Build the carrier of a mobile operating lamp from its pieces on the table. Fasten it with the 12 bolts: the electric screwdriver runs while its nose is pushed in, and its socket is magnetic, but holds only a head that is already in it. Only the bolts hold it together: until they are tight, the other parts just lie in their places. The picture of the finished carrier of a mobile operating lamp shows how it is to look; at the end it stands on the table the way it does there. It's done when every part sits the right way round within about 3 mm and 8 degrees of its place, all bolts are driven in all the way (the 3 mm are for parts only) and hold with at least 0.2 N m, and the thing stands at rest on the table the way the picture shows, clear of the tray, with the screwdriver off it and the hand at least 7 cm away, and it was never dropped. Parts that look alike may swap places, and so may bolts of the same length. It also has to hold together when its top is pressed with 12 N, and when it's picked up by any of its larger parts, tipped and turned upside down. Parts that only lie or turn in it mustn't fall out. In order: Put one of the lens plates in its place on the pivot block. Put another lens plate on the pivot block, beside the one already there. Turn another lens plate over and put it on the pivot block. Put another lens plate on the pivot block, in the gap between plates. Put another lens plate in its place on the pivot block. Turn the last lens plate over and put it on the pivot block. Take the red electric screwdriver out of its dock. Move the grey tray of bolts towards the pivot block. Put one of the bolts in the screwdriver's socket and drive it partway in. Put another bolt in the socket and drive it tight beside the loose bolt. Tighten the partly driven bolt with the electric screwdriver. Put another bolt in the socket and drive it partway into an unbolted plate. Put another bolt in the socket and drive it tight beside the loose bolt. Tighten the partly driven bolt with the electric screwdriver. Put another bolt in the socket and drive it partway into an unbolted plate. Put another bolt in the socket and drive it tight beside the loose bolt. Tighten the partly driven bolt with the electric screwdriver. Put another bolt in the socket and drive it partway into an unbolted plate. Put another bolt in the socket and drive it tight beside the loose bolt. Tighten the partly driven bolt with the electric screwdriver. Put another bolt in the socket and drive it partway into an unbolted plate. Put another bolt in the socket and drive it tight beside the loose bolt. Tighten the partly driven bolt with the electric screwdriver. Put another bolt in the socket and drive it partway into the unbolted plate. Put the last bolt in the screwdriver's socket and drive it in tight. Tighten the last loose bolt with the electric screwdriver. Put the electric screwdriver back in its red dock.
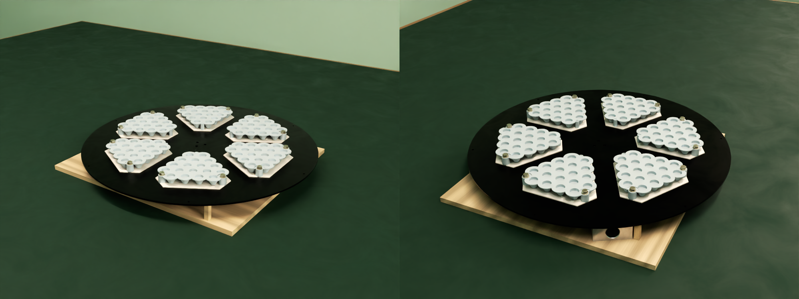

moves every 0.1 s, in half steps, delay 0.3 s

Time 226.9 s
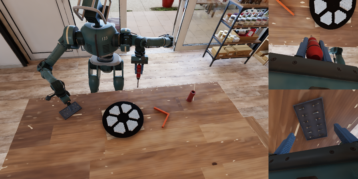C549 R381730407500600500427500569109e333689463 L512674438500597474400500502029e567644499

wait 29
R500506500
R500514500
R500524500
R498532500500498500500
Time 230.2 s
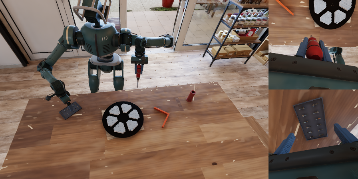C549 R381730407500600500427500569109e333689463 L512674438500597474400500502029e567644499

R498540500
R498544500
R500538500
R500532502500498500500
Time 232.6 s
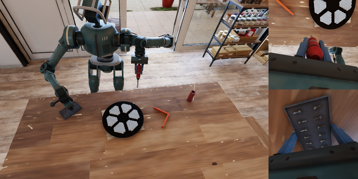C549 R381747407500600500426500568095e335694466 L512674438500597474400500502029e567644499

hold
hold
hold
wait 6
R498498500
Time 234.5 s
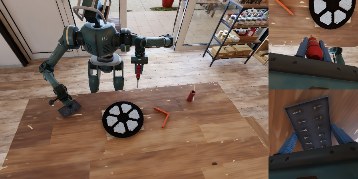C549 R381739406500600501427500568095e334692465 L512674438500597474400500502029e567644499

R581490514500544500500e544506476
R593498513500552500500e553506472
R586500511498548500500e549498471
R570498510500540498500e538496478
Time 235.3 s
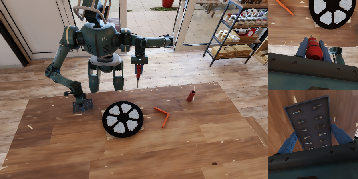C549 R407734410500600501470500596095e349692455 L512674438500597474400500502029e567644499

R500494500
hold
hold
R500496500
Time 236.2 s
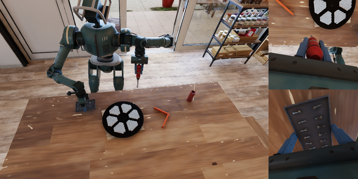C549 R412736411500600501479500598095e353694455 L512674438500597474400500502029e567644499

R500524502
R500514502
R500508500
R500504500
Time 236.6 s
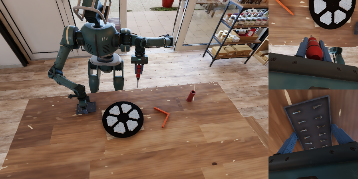C549 R412743411500600501479500598095e353696456 L512674438500597474400500502029e567644499

R500500500
hold
R500502500500500500514
hold
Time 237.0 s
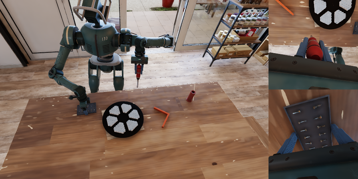C549 R412747411500600500479500598095e353697457 L512674438500597474400500502029e567644499

hold
R500502502
R500498502
R498490500
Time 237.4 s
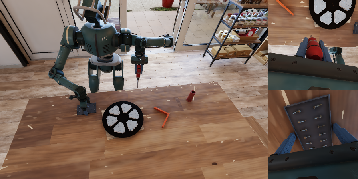C549 R412747411500600500479500598109e354697457 L512674438500597474400500502029e567644499

R498478500
R498466502
R496454501
R489442498
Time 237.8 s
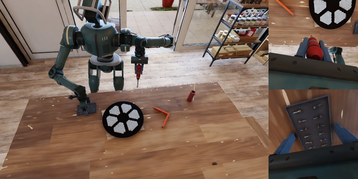C549 R412746411500600500479500598109e354697457 L512674438500597474400500502029e567644499

R487440497
R489454496e489472488
R491474498
R496490499
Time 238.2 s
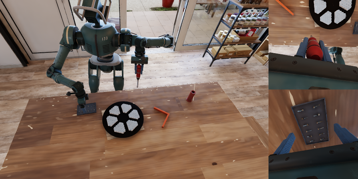C549 R411735411500600500479500598109e352694455 L512674438500597474400500502029e567644499

hold
hold
hold
hold
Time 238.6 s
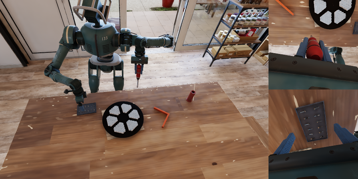C549 R409730410500600500479500598109e350690454 L512674438500597474400500502029e567644499

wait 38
R500500502500494500500 L493498495
R503500504500488500494 L483498487
R505502505500474500500 L466496476500496500500
R508506509500462500494 L450494466500494500500
R510508510500452500494 L438490456498492500500
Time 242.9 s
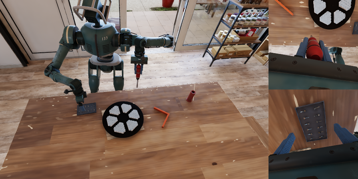C549 R410730410500600500476500597109e350690454 L511674438499597474400500502029e567644498

R510508510500444500494 L433488453498492500500
R511508512500440500494 L427490452500492500500
R511510514500438500494 L420494451500492500500e443452422
R513510514500438500494 L418492450498492500500
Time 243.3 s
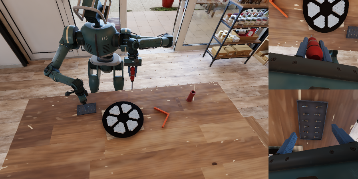C549 R412731412500600500448500585094e350689453 L500673430501597474400500497029e562636486

R513508514500440500494 L420490447498490500500
R513508514500442500494 L423492447500490500500
R513508512500442500494 L427492446500492500500e427474444
R513508512500440500494 L428490448498492500500
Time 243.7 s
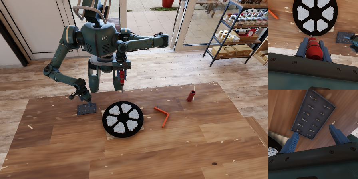C549 R414733415500600500415499552082e350687452 L482671419503597474400500490029e550626469

R513510512500438498494 L426490450498492500500
R510514510500446498494 L431490455498492500500
R508520511500456500494 L440490459498492500500
R506524509500470500494 L459492470
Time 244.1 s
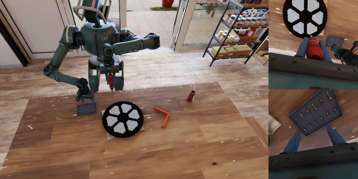C549 R417735417500600500400500509070e351686451 L466670408505597475401500483029e533621456

R503526505500482500494 L476494481
R501522504500492500494 L488496492
R500516502500498500494 L498498498500498500500
R500508500500500500494 L500498500
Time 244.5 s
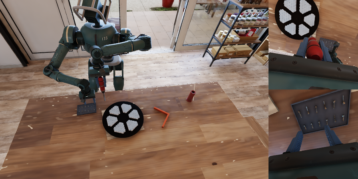C549 R419739419500600500402500481061e351686451 L454669400506597475402500479029e518619449

R500502500500500500494 L500498500500500500500
R500500500500500500494
R500500500500500500494
R500500500500500500494
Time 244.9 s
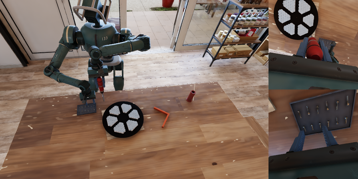C549 R419743419500600500403500477046e351688452 L453668399506596474402500478029e517619448

R500500500500500500494
R500500500500500500494
R500500500500500500494
R500500500500500500494
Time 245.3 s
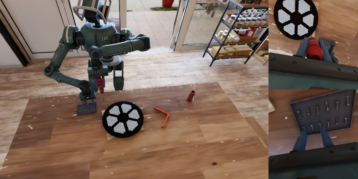C549 R419743419500600500403500477037e351688452 L453668399506596474402500478029e517619448

R500500500500500500494
R500498500500500500494
R500498500500500500494
R500500500500500500494
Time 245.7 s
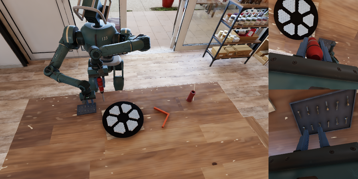C549 R419743419500600500403500477025e351688452 L453668399506596474402500478029e517619448

R500500500500500500494
hold
R500500502
hold
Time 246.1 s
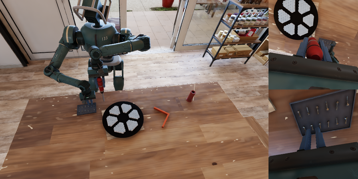C549 R419743419500600500403500477010e351688452 L453668399506596474402500478029e517619448

hold
hold
hold
hold
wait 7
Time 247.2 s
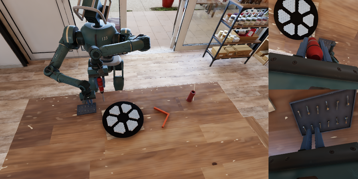C549 R419743419500600500403500477010e351688452 L453668399506596474402500478029e517619448

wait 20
R500506500500504500500
R500510500500506500500
R502510500
R504508499500504500500
R502506500
R500506500
R500506500
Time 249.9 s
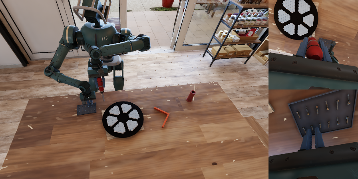C549 R419744419500600500402500480010e351688452 L453668399506596474402500478029e517619448

R500506500
R500508500
R500508500
R500506502
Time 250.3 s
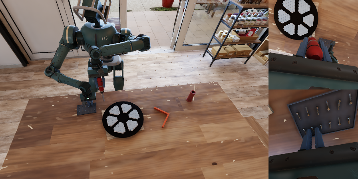C549 R419746419500600500402500481010e352689452 L453668399506596474402500478029e517619448

R500500500
hold
hold
hold
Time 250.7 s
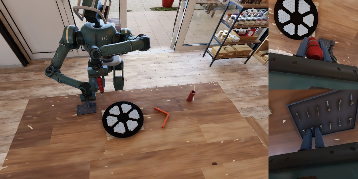C549 R419747419500600500402500481010e352689453 L453668399506596474402500478029e517619448

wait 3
R500500502500500500497
R500498502500500500505
R498496502
hold
hold
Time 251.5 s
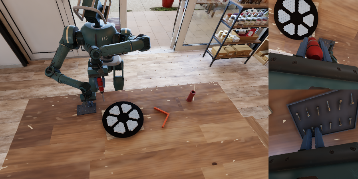C549 R419747419500600500402500481006e352689453 L453668399506596474402500478029e517619448

R502500498
R501500496
R501500496
R501500496
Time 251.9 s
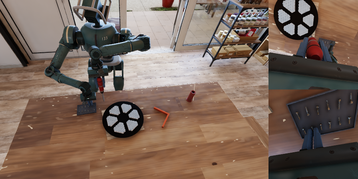C549 R419746420500600500402500481005e352689453 L453668399506596474402500478029e517619448

R502500498
hold
R500500500500498498495
hold
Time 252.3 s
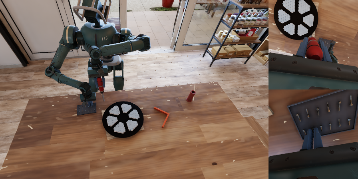C549 R419746419500600500402500481005e352689452 L453668399506596474402500478029e517619448

R500500500500500500500
hold
hold
hold
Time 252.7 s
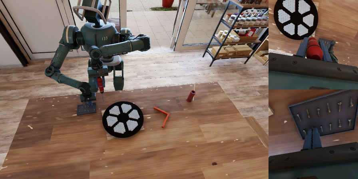C549 R419746418501600500402501480001e352689452 L453668399506596474402500478029e517619448

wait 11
R500496500 L495500503
R500490500 L487502507
R500480500 L470508514
R500470500502498498500 L454514522
R502466498502490491500 L443520528
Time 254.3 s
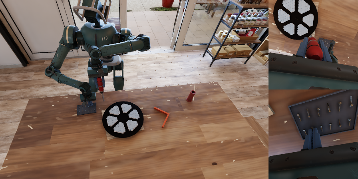C549 R420746418500600500402500480001e352689452 L453669399506596474402500478029e516619448

R505468497503482483500 L439524531
R510474498503472473500 L447526528
R511480496501462465500 L459524521
R515486493500456459500 L476520511
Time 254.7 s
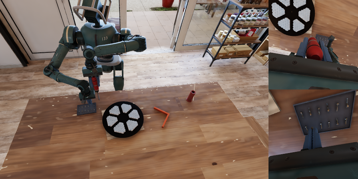C549 R420739418505600501403505475001e351687452 L442673405506596474402500478029e510619446

R516488490496454454500 L491512506
R516488490492454453500 L498506502
R517486492488456451500
R517486492486458452500
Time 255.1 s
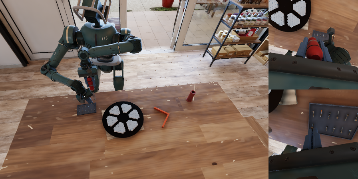C549 R423735417531595507419530449001e344687455 L434678409506596474402500478029e504620444

R513486493484462452500
R513484493480466453500
R512482491475466450500
R511482492471468449500
